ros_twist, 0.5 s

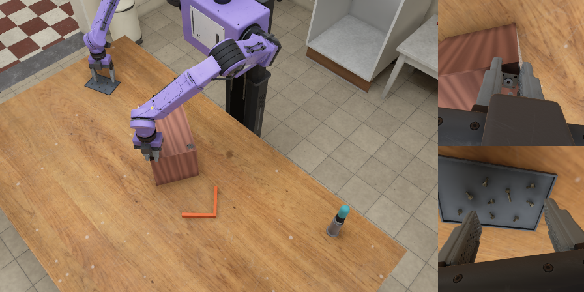R 427 -426 808, 9 10 -99, -68 73 1, 76. L 576 193 956, 0 0 -100, 66 -75 0, 23. Base. Camera 929 951 2122, -39 -44 -81, -74 67 0

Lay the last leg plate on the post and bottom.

right_twist: {linear: {x: 0.000, y: 0.000, z: -0.004}, angular: {x: 0.00, y: 0.00, z: 0.01}}
right_gripper: {position: 0.069}
left_twist: {linear: {x: 0.000, y: 0.000, z: -0.005}, angular: {x: 0.00, y: 0.00, z: 0.00}}
left_gripper: {position: 0.020}
cmd_vel: {linear: {x: 0.000, y: 0.000}, angular: {z: 0.000}}
